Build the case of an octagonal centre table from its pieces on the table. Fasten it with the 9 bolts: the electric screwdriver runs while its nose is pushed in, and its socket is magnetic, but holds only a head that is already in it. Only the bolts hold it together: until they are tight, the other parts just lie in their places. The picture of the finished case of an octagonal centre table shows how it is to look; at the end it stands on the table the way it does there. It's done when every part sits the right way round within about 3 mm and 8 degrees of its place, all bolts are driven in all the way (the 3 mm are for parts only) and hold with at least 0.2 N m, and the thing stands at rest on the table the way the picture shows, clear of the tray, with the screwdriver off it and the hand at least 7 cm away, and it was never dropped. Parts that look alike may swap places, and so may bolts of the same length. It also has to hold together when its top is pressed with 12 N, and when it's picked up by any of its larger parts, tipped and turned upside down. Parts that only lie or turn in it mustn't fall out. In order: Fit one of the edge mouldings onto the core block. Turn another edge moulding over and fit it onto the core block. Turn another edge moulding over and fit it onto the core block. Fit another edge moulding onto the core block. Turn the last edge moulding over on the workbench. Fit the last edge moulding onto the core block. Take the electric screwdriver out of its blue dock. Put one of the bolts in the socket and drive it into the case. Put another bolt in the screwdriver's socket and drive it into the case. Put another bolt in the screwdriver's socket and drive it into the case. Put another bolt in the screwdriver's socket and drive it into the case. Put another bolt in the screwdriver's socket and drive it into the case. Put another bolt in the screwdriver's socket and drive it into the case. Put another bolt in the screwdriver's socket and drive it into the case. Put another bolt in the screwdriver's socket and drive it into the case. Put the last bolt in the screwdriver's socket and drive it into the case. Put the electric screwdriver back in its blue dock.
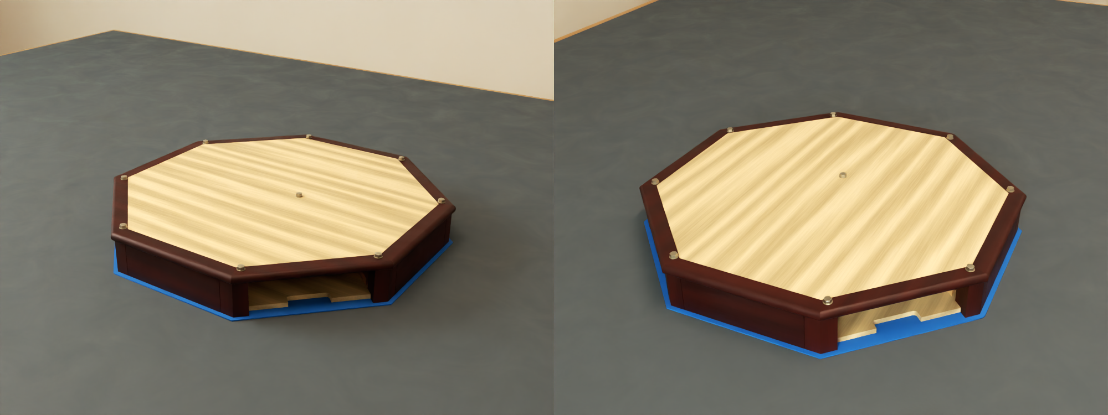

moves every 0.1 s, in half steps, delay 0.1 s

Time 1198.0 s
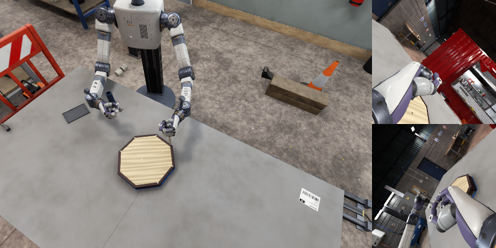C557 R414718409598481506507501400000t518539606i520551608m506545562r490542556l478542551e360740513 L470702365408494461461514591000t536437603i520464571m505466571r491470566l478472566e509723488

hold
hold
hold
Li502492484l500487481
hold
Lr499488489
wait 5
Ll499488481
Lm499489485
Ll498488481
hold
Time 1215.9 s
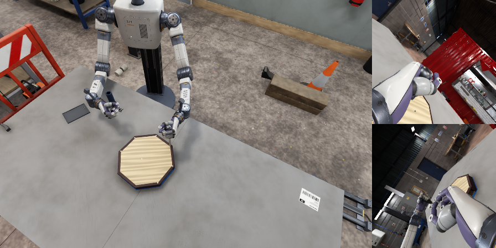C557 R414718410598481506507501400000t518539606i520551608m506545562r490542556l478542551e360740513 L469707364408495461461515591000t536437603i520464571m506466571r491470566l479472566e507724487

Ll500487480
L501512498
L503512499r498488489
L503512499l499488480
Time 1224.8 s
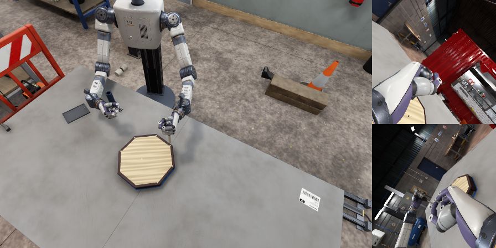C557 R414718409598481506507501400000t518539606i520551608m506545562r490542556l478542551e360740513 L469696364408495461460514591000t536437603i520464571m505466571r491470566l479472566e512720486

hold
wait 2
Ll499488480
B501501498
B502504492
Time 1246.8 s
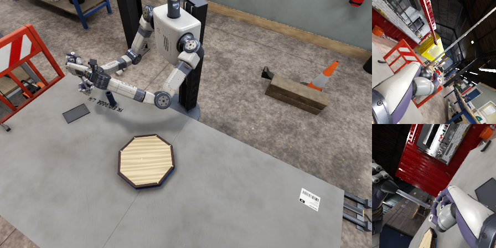C557 R363717439554478419417500445000t518539606i520551608m506545562r490542556l478542551e407744556 L357666456460494591590514541000t536437603i520464571m505466571r491470566l479471565e472713423

R504498498
Rm500500501l500500501
R503498502 L502498501
R501500506
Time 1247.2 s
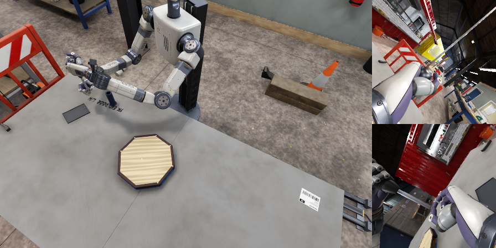C557 R364717439554478419417500445000t518539606i520551608m506545563r490543556l478542551e407744556 L357666456460495591590514541000t536437603i520464571m505466571r491470566l479472565e472713423

R499500504 Lr498488490
R498500503l501500499
R496500499500498500500m500500499
R497498498500494500500
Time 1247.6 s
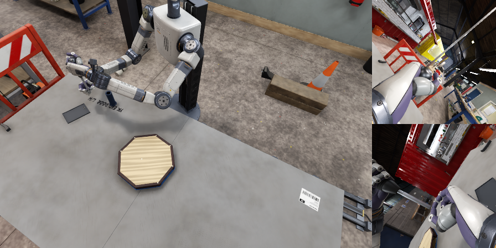C557 R364717439554478419417500445000t518539607i520551608m506545563r490543556l478542551e407744556 L357666456460494591590514541000t536437603i520464571m505466571r491470566l479471565e472713423

R499498497500490500500t501504497
R501498496500490500500
R502498497500492500500 Li502492484
R504498501500494500500
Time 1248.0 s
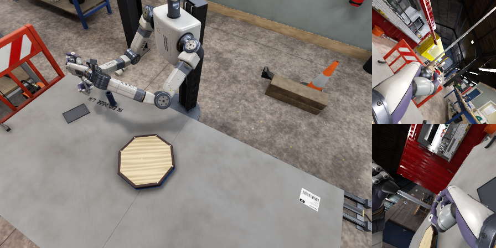C557 R363717439559478422420500440000t518539606i520551608m506545562r490543556l478542551e406743555 L357666456460494591590515541000t536437603i520464571m505466571r491470566l479471565e472713423

R504500505500500500500
R501500506500508500500 Lr499488489
R498500506500514500500
R497498505500518500500e504506519
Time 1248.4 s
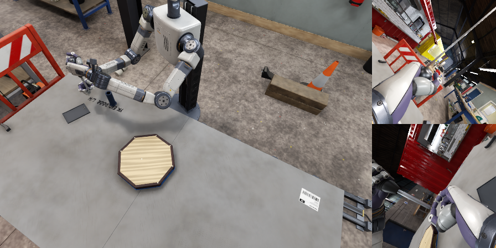C557 R364717439557478421419500441000t518539606i520551608m506545562r490543556l478542551e406743555 L357666456460494591590514541000t536437603i520464571m505466571r491470566l479472565e472713423

R497498501500518500500 Ll498488481
R499498497500518500500e496502517
R502498497
R504498498500502500500
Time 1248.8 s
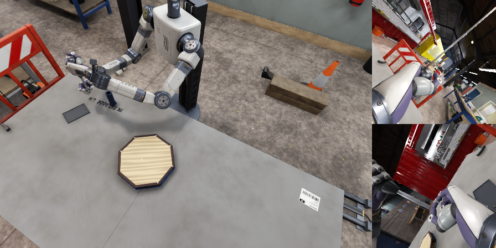C557 R363717439548479415413500451000t518539606i520551608m506545562r490543556l478542551e407744558 L357666456460494591590515541000t536437603i520464571m506466571r491470566l478472565e472713423

R503498499500492500500
R502498501500484500500 Ll499488481
R499500502500486500500
R499502502 Li501492485
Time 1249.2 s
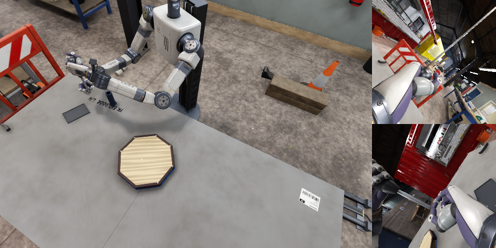C557 R364717439553479418416500446000t518539606i520551608m506545562r490543556l478542551e406744558 L357666456460495591590514541000t536437603i520464571m506466571r491470566l479472565e472713423

R500504500
hold
hold
hold
Rt500505498
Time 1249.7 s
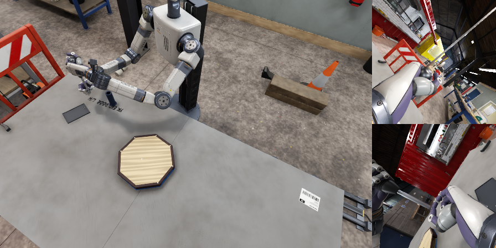C557 R363717439554479418417500445000t519538606i520551608m506545562r490543556l478542551e406743557 L357666456460494591590514541000t536437603i520464571m505466571r491470566l479472565e472713423

hold
Lr498488489
Ll500487481
hold
hold
Ll499488481
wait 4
Lm500489485
hold
hold
hold
Lr499488489
Rt499505497
hold
Ll498488481
hold
hold
hold
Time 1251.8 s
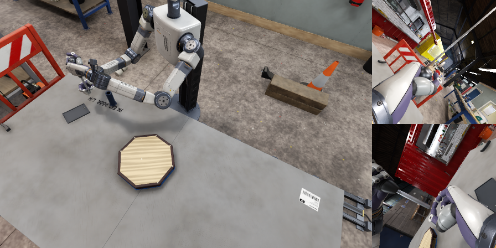C557 R363717439554479418416500445000t518539607i520551608m506545562r490543556l478542551e406743557 L357666456460494591590514541000t536437603i520464571m506466571r491470566l478472565e472713423

hold
hold
hold
Ll499488481
hold
hold
hold
hold
hold
hold
Ll500487481
hold
hold
Lm500489486
Ll499488481
hold
hold
hold
hold
hold
hold
Ll498488481
hold
hold
Lr498488490
hold
hold
hold
Ll499488481
Lm499489486
hold
Lr499488489
hold
hold
hold
Ll500487481
hold
Lm500489485
hold
Ll499488481
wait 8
Ll498488481
hold
Lm500489486
hold
Rt500504497
Rt500502499i500498499
Rt500499500i500501500
Rt500497500i500503500 Ll499488481
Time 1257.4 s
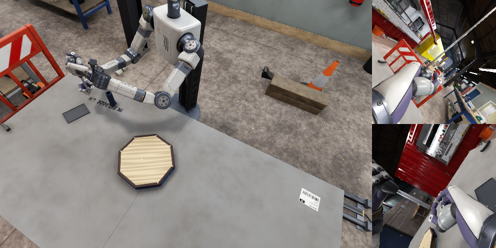C557 R363717439554479418416500445000t518539607i519551608m506545562r490543556l478542551e406743557 L357666456460494591590514541000t536437603i520464571m505466571r491470566l478472565e472713423

Rt500495500i500505500
Rt500493501i499510500m500499504r500498502l500499501
Rt500496500m500498507r500498506l500498505
Ri499505500m500499509r500500505l500499504
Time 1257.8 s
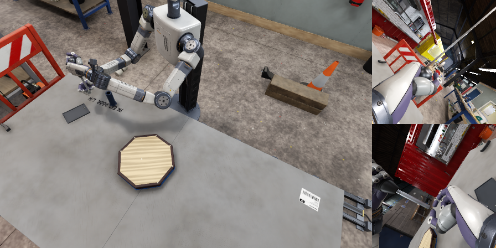C557 R363717439554479418416500445004t518533607i519559608m506544565r490541557l478541551e406743557 L357666456460494591590514541000t536437603i520464571m505466571r491470566l479472565e472713423

Rr500500503l501499506
R493502510m500501504r500500502
R485506526r500500502l500499504 Ll500487481
R475510541m500500502r500500502l500500502
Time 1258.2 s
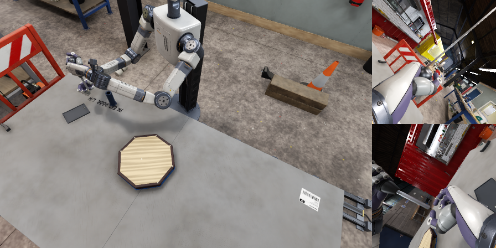C557 R363717440554479418416500445006t518532607i518562608m506543573r490541562l479539558e406744558 L357666456460494591590514541000t536437603i520464571m505466571r491470566l479472565e472713423

R468508548r500500502
R464502555m500500501r500500502 L506502487498496499500
R462494561e484494540 L512506467498492499500l499488481
R467490557r500499501 L523510439498484499500
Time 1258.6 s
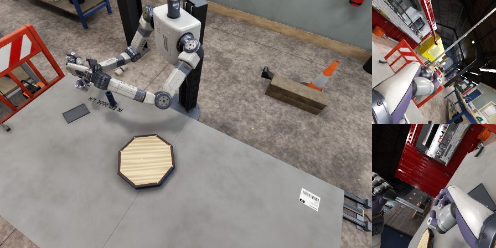C557 R356719450554479418416500445006t518532606i518562608m506543574r490541565l479539559e405744563 L357666455458495591590514542000t536437603i520464571m505466571r491470566l479471566e473713423

R473490545r500499501 L534512419497480501500
R485494526 L541516408497476501500
L544518400500474500500e569506468
L547516399500474500500
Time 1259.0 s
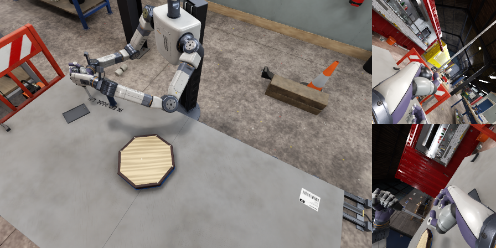C557 R352717458554479418416500445006t518532606i518562608m506543574r490540566l479539559e403743569 L363669438446495584583514555000t536437603i520464571m505466571r491470566l479471565e482715418

L549516396500474500500
L547514395498474499500m500489485l498488481
L545514395498472499500
L544512397498472499500r498488489e555492481
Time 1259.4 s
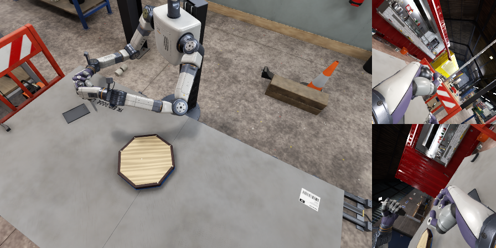C557 R352717458554479418416500445006t518532606i518562608m506543574r490540566l479539559e403743569 L372673417431495573571514569000t536437603i520464571m506466571r491470566l479472565e495716413

L541514400498474499500
L541514398500474500500
L539518397500474500500e540496490
L541520398498474499500
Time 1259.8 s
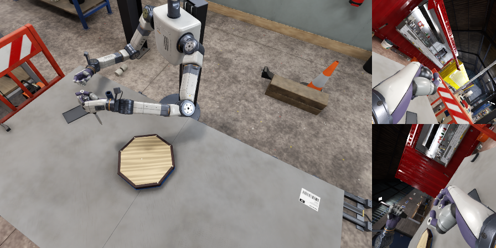C557 R352717458554479418416500445006t518532606i518562608m506543574r490540566l479539559e403743569 L379676396419494559558514580000t536437603i520464571m506466571r491470566l478472565e505715410

L543518399498472499500
L541520400498472499500
L542520396500472500500l499488482
L539520397500474500500
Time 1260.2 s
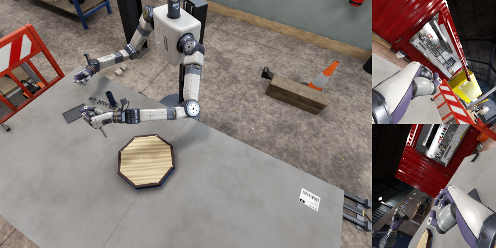C557 R352717458554479418417500445006t518532606i518562608m506543574r490540566l479539559e402743569 L387680374410495543542515590000t536437603i520464571m506466571r491470566l478472565e512715409

L537520395499474497500
L538520398499474497500
L540518399498472499500
L540522399500472500500l500488481
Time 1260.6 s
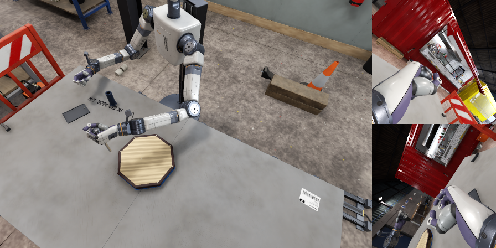C557 R352717458554479418416500445006t518532606i518562608m506543574r490540566l479539559e402743569 L394684353404495526526514596000t536437603i520464571m506466571r491470566l478472565e513715409

L535528399500472500500
L533536402501472498500r499488489
L534544405499472497500
L534548412499474497500
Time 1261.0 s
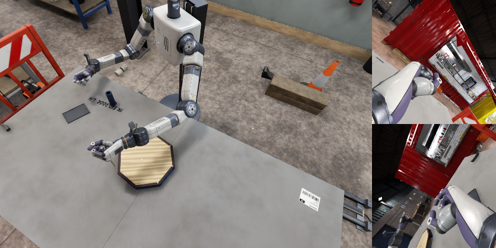C557 R352717458554479418416500445006t518532606i518562608m506543574r490540566l479539559e402743569 L402690332400495508507514599000t536437603i520464571m506466570r491470566l479471565e509717411

L530548424500478500500
L521546447500482500500
L508542474m500489486
L500528493
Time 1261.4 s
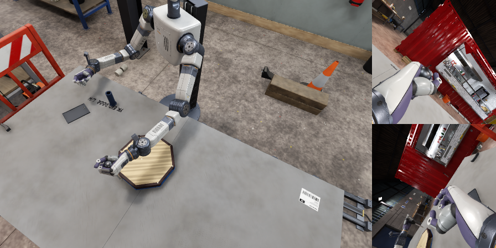C557 R352717458554479418416500445006t518532606i518562608m506543574r490540566l479539559e402743569 L408700318400494494493515599000t536437602i520464571m506466570r491470566l479471565e498719414

L498510499l499488482
hold
L500498500501498498500
hold
